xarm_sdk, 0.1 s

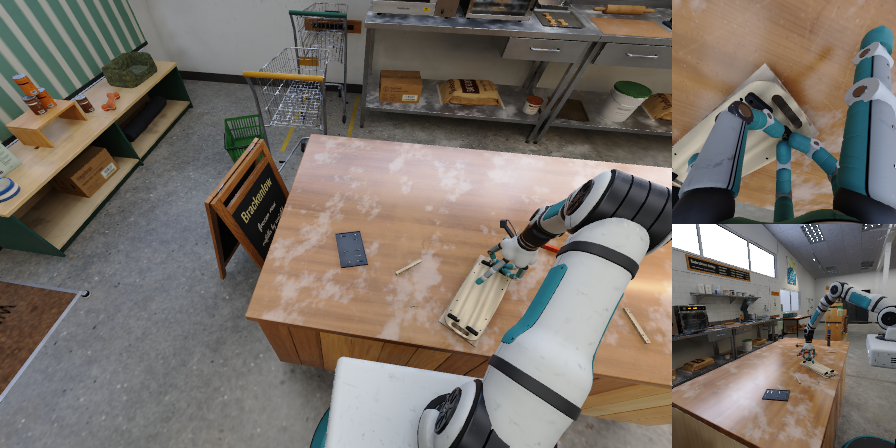R 587 -275 44, 3 5 -100, -54 -84 -6, 12, tips 0 -13 132, 109 -35 133, 8 11 132, -10 13 133, -109 -35 133. Base. Camera 18 196 900, 61 9 -78, 15 -99 0
arm.set_servo_cartesian([587.0, -275.2, 43.8, -176.8, 0.3, -33.1])
arm.set_gripper_position(67)
arm.move_thumb(0.0, -13.3, 132.3)
arm.move_index(108.6, -34.9, 133.3)
arm.move_middle(8.1, 10.7, 132.5)
arm.move_ring(-9.7, 12.6, 133.3)
arm.move_little(-109.1, -35.4, 132.7)
base.move(0.0, 0.0, 0.0)

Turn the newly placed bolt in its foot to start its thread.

arm.set_servo_cartesian([587.6, -274.5, 48.8, -177.2, -1.0, -7.1])
arm.set_gripper_position(98)
arm.move_thumb(0.0, -16.5, 132.7)
arm.move_index(112.6, -36.9, 129.3)
arm.move_middle(8.8, 12.4, 132.4)
arm.move_ring(-11.5, 15.1, 132.0)
arm.move_little(-112.1, -36.4, 129.7)
base.move(0.0, 0.1, 0.0)
